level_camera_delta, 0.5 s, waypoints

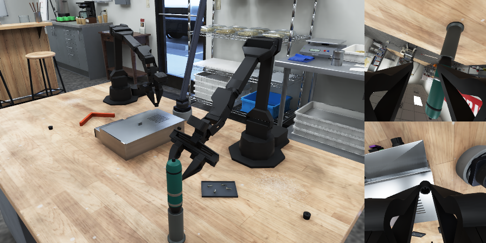R -132 472 1258, 14 97 -18, 82 -2 57, 18. L -28 439 629, -59 49 -64, 80 26 -53, 40. Camera 587, -1 41 91, 100 2 0

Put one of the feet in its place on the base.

R499500500499499502497 L656544443524465472500
